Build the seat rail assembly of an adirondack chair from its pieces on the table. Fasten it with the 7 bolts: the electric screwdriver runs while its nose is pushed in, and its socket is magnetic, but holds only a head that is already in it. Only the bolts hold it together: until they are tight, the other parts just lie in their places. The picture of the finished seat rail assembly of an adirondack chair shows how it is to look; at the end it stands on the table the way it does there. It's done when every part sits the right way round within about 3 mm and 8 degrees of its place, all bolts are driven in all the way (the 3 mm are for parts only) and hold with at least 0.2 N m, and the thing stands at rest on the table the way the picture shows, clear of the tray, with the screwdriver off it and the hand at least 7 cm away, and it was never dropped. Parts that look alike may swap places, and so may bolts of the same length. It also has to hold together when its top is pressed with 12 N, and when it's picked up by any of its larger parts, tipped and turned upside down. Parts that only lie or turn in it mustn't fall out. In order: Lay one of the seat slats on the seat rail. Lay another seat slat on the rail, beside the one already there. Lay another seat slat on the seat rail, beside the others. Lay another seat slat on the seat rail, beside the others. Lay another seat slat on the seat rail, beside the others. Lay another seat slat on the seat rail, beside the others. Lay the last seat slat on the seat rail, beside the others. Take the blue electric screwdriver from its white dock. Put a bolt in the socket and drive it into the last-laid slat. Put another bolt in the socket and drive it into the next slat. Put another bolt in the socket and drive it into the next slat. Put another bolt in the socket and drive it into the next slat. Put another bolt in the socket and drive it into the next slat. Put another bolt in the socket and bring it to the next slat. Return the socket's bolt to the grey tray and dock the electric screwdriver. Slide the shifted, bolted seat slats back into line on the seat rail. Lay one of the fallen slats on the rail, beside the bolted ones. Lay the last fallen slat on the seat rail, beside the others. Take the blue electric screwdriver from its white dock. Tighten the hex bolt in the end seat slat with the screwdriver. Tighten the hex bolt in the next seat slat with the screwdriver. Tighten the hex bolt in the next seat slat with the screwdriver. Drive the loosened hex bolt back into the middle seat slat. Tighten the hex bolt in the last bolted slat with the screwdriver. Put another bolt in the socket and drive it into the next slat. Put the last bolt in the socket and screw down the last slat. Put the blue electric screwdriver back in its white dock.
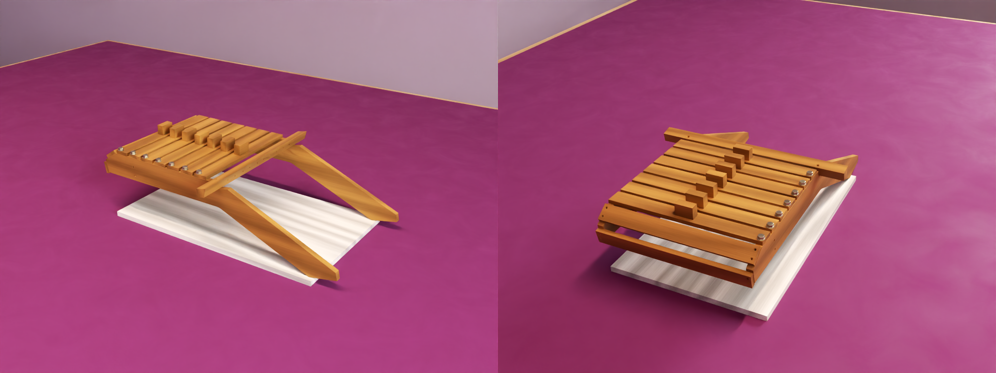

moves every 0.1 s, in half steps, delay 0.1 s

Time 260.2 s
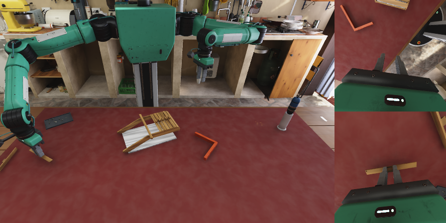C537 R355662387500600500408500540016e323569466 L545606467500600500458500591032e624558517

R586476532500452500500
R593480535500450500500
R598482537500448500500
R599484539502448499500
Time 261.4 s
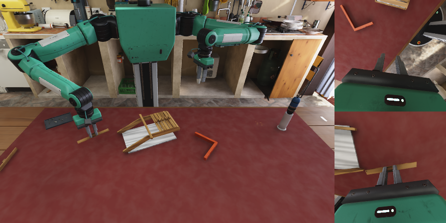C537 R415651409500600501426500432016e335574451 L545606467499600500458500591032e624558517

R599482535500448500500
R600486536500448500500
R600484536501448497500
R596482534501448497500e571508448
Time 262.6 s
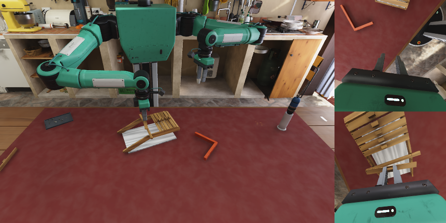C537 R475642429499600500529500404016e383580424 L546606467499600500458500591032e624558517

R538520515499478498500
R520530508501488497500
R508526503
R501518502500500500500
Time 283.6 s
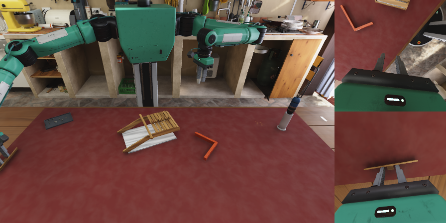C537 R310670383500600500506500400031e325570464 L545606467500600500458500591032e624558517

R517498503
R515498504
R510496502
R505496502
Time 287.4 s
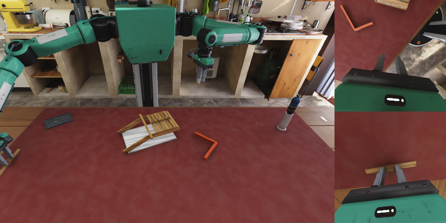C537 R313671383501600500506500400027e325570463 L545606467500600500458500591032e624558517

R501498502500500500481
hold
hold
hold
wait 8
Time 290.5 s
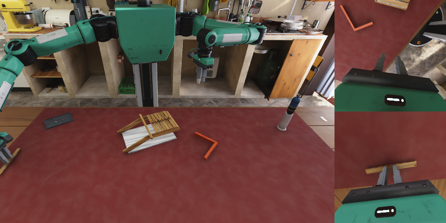C537 R314668383500600500505500400016e324568465 L545606467500600500458500591032e624558517

R532460511500516500500
R550462516500524500500
R570468522500534500500
R591476523500544500500
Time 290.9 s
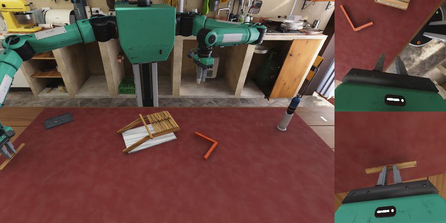C537 R324661386500600500488500401016e321564469 L545606467500600500458500591032e624558517

R601480525500548500500
R603480530502550499500
R602480533502550499500
R602482531500550500500
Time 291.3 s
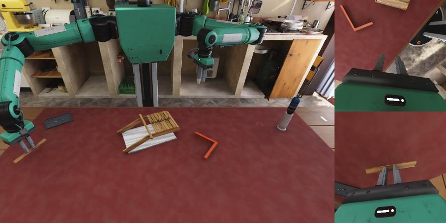C537 R345657391500600500453500412016e319562472 L545606467499600500458500591032e624558517

R602484528500550500500e507496488
R604484527499552498500
R602484528499550498500
R604486532502550499500
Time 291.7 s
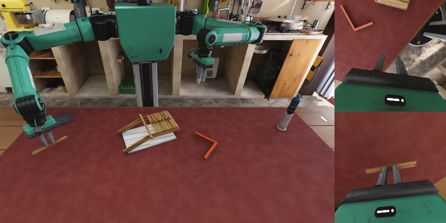C537 R367654397500600500424500435016e321562469 L545606467499600500458500591032e624558517

R600484532502550499500
R599484530500552500500
R599482530500552500500e522510463
R602480531500550500500 Le499500498
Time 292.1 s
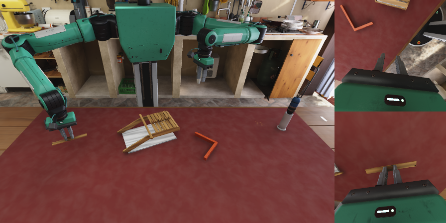C537 R388652403500600500406500467016e324564463 L545606467500600500458500591032e624558517

R602480528500550500500e534516455
R603484530500550500500
R603490535502552499500
R605482529500552500500
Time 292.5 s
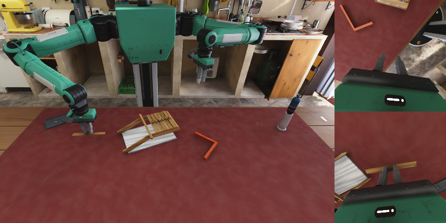C537 R410648409500600500400500503016e332568454 L545606467499600500458500591032e624558517

R605484529500550500500
R603484530500550500500e563522443
R600484532500550500500
R602484531499550498500
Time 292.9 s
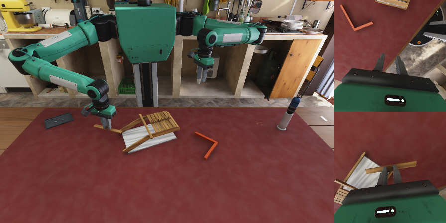C537 R432645415500600500408499539016e345573442 L546606467499600500458500591032e624558517

R601486534499550498500
R602486537500552500500e585526450
R601484535500550500500
R600484532500550500500
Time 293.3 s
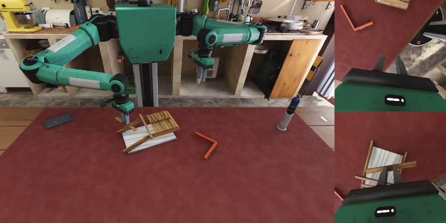C537 R454642422500600500428500569016e362579432 L546606467499600500458500591032e624558517

R595490527502548499500
R589496524502544499500
R570506522499536498500
R549516519497526499500e551518491
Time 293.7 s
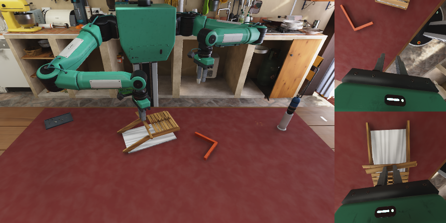C537 R472642427500600501454499589016e379585427 L546606467499600500458500591032e624558517

R529526515499516498500
R515528508500508500500
R504522505
R499512503
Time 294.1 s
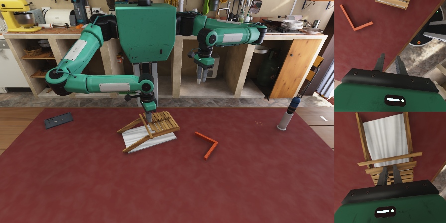C537 R477647429500600500461500592016e384588427 L546606467499600500458500591032e624558517

R496508502
R496506502
R499504503
R499502503
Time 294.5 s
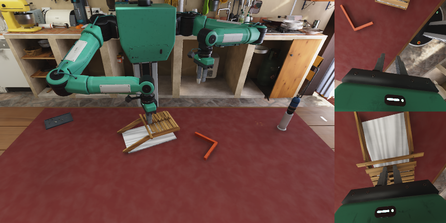C537 R477649429500600500461500592016e384589427 L546606467499600500458500591032e624558517

hold
R498500501
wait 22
R498500501
R498504501
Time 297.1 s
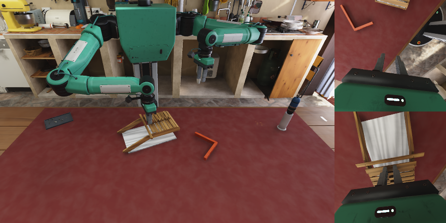C537 R477649429500600500460500592016e384589427 L546606467499600500458500591032e624558517

R498508501
R500510500
R500508500
hold
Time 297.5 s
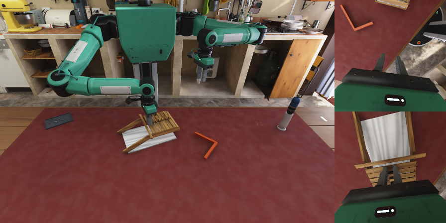C537 R477651429500600500461500592016e384590427 L546606467499600500458500591032e624558517

R498500501
hold
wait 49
R498500501500500500515 L498498501499500498505
L506498499
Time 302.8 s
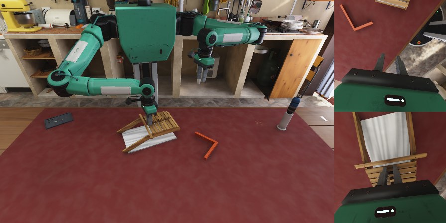C537 R477651429500600500460500592016e384590427 L546606467499600500458500591032e624558517

L519498498500498500505
L539498494500496500500
L557498490500494500505
L574494487500490500500
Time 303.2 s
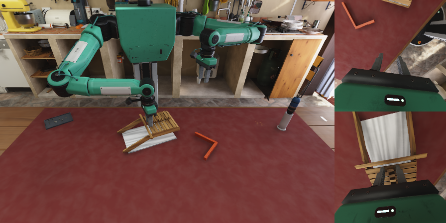C537 R477651429500600500460500592031e384591427 L552606466500600500457500590047e626557524

L584490486500488500505
R496496502 L591492485500488500500
R496492502 L594494483499488498504
R498482501 L599494484499488498500
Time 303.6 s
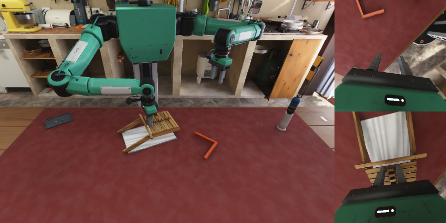C537 R477651429500600500460500592031e384590427 L570605462499600500449500586056e628556536

R498474501 L604492481499488498504
R498466501 L602492482500488500500e502490532
R498464501 L600492481500488500500
R498470501 L598496482499488498500
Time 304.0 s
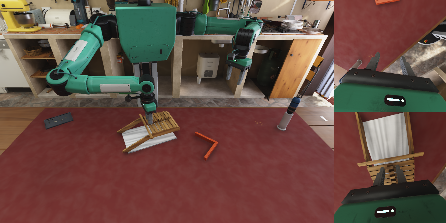C537 R477645429500600500460500592031e384587426 L593604458499600500442500581060e629554544

R498482501 L596500483499488498500
R497488499 L596502483499488498500
L596504483499488498500
L595506485499488498500
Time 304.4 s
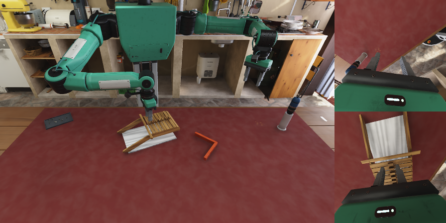C537 R477642428500600500461500592031e384586426 L614604454499600500435500576060e629555546

L597508484499488498500
L594512483499488498500
L593518482499488498500
L594518483499488498500e498502468
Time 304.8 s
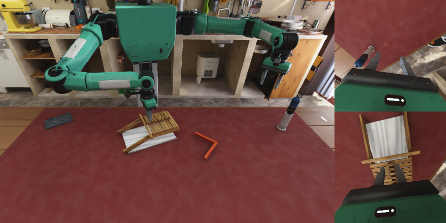C537 R477642429500600500460500592031e384586426 L635607450499600500428500570060e629556543

Re502502495 L595516485499488498500
L596512487499488498500e498502459
L591514487499490498500
L582506487499490498500
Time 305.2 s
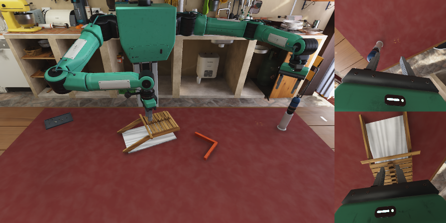C537 R477642429500600500461500592031e384586425 L656611447499600500422500563060e628556536

L566510490499492498500
L547506491499494498500
L530502494501496497500
L513500498
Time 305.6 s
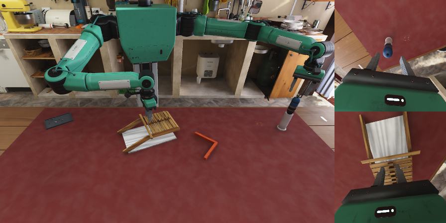C537 R477642429500600500460500592031e384586425 L669613445499600500419500559060e627557528

hold
L496496502
hold
R498498501
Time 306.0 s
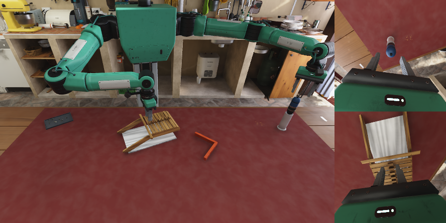C537 R477642429500600500460500592031e384586426 L671613445500600500419500558060e627557528

hold
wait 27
L498498501
L496506502
L495516503
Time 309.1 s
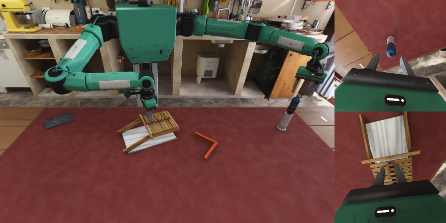C537 R477642429500600500460500592031e384586425 L671614445500600500419500558060e627557528

L495530504
L496544506
L495554504
L496556502
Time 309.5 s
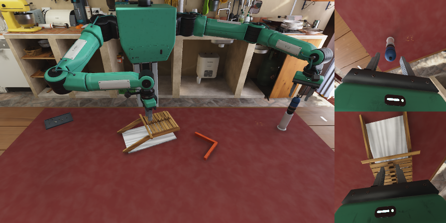C537 R477642429500600500460500592031e384586425 L670623445500600500419500558060e627560528

L497554499
L498550501
L496538502
L495526504
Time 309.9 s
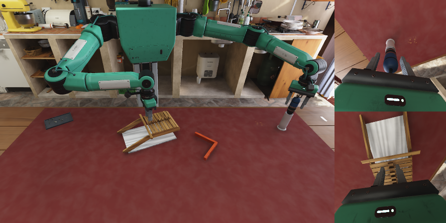C537 R477642428500600500460500592031e384586425 L670634445500600500419500558060e626564527

L497514504
hold
L496498502
L496496500498500501479
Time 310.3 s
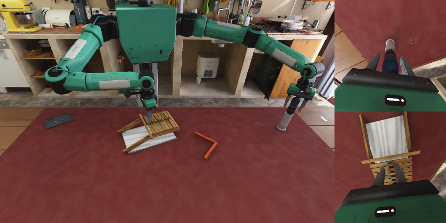C537 R477642429500600500460500592031e384586425 L670637445500600500419500558060e626565527

hold
hold
hold
L499498503499500498461
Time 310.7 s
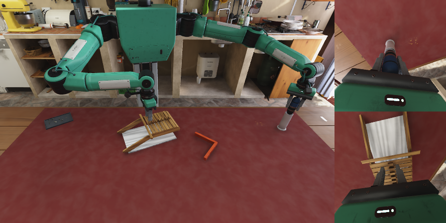C537 R477642429500600500460500592031e384586425 L670637445500600499419500558039e626565527

hold
hold
hold
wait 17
L498498501502500499500
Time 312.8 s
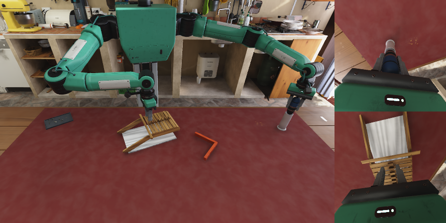C537 R477642429500600500460500592031e384586425 L670637445500600499419501558036e626565527

hold
hold
hold
hold
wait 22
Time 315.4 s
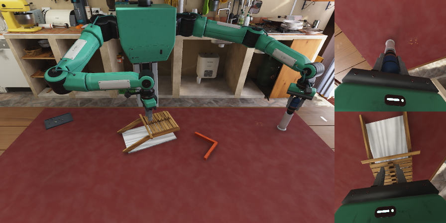C537 R477642429500600500460500592031e384586425 L670637445500600500419500558036e626565527

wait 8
R496498502 L497496504
R487500502500496500500 L497494504
R471500500500492500500 L497488504
R450502502500486500500 L498476505
R429502501499478498478 L500460504
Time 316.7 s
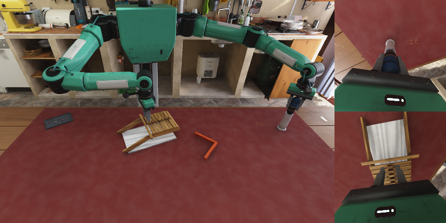C537 R472642428499600500455500589031e379585427 L670635445500600500419500558036e626564528

R411502505499472498500 L499444503
R401502506500468500500 L496434502
R395502504503466501500e406468539 L495426503
R392502501503466501500 L495424503
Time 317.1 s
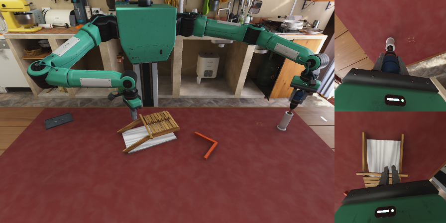C537 R452643429500600500436500577009e359581434 L670623446500600500419500558036e627560529

R393502498500466500500 L495422503
R394504498500466500500 L487424502500498500500
R393506498500466500500 L476430501500496500500
R392508501500466500500 L461440501500494500500
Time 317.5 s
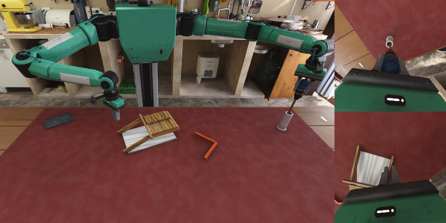C537 R430644428500600501419500559009e339574447 L668608446500600500418500557036e628556531

R391508504500464500500 L437456504500492500500
R394508507500464500500 L419470508500488500500
R394506511500466500500 L403486511500486500500
R397504516500466500500 L394494511500484500500
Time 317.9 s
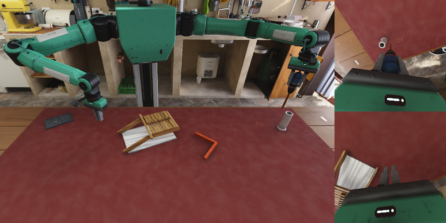C537 R407646430500600501407500536009e324566464 L652602447501600500414501550036e629555538

R397502525498466501500 L392496510501484502500e502494523
R398504533498466501500 L392494512499484503500
R405506542500466500500 L393492514498482501500
R408508549500466500500 L392496515500482500500
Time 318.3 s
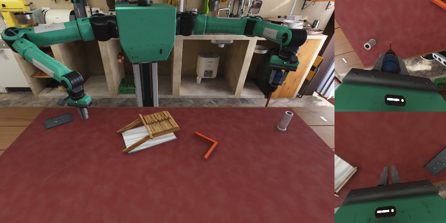C537 R386647436500600500401500511009e314556483 L630601449501600499408501539036e629554543

R408506549500466500500 L394496515501484502500
R407502547500466500500e479456590 L393498514501484502500
R406502545500464500500 L390498511501484502500e499500485
R409504546500464500500e491458582 L387498510501484502500
